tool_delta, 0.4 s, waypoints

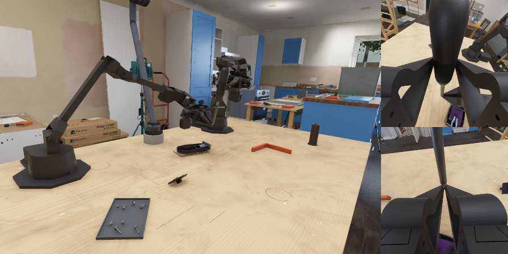R 88 193 869, 62 48 -63, -72 1 -70, 2. L 120 40 846, -61 33 -72, -79 -18 58, 32. Camera 337, 1 23 97, 100 -4 0

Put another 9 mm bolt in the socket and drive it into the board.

R498500502501500499498 L498502501498499502495
